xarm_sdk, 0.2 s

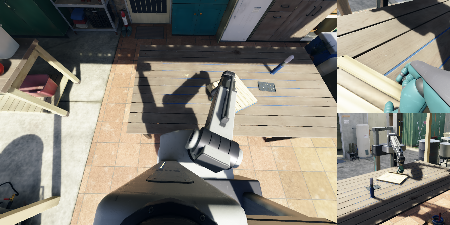R 486 -245 15, -4 -49 -87, -39 81 -44, 26, tips 16 16 107, 16 79 105, 7 34 81, -8 29 71, -18 31 64. Base. Camera 9 172 884, 36 1 -93, 3 -100 0
arm.set_servo_cartesian([485.7, -245.1, 14.7, -152.9, -12.9, -161.0])
arm.set_gripper_position(234)
arm.move_thumb(15.8, 16.2, 107.4)
arm.move_index(16.1, 79.4, 105.0)
arm.move_middle(6.8, 34.2, 80.8)
arm.move_ring(-8.1, 29.3, 71.3)
arm.move_little(-17.6, 31.1, 63.7)
base.move(0.0, 0.0, 0.0)

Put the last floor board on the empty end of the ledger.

arm.set_servo_cartesian([486.7, -246.3, 12.9, -160.1, -11.7, -158.5])
arm.set_gripper_position(225)
arm.move_thumb(16.2, 17.0, 107.0)
arm.move_index(16.2, 78.7, 105.3)
arm.move_middle(5.8, 35.5, 85.5)
arm.move_ring(-8.6, 29.9, 74.4)
arm.move_little(-17.6, 31.4, 65.6)
base.move(0.0, 0.3, 0.0)
